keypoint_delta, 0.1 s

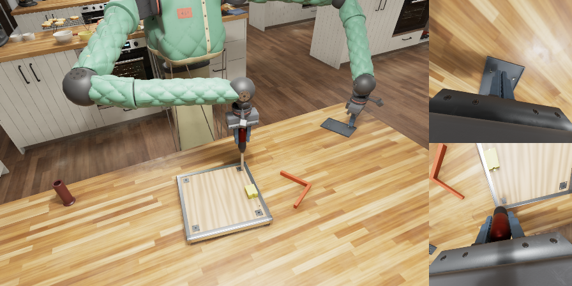R 63 623 775, 1 100 0, -98 1 -20, 32. L 618 777 1047, 0 100 0, -65 0 -76, 2. Base. Camera 821, -4 63 77, 100 7 0

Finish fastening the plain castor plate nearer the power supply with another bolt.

R502499502467501491530501504 L500500500503500503497500497 B500500500
